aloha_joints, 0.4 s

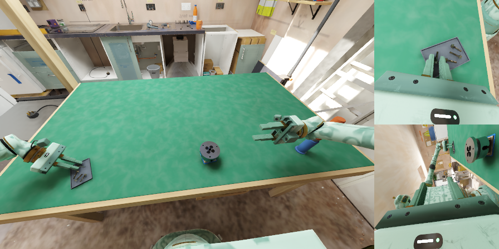R joints 88 75 -114 87 -22 95 115, 417 -301 200, -1 100 1, 0 1 -100, 52. L joints 75 57 -103 41 -64 101 -162, 457 454 19, -9 -70 -71, -99 13 0, 14. Torso joints 281. Base. Camera 168 -9 555, 67 -7 -74, -11 -99 0
[1.309, 1.002, -1.805, 0.723, -1.111, 1.764, -2.835, 0.13, 1.539, 1.303, -1.998, 1.523, -0.390, 1.665, 2.005, 0.47, 0.281, 0.000, 0.000, 0.000]

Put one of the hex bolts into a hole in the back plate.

[1.309, 0.999, -1.805, 0.718, -1.111, 1.766, -2.837, 0.00, 1.540, 1.303, -1.998, 1.523, -0.390, 1.664, 2.009, 0.47, 0.281, 0.000, 0.000, 0.000]
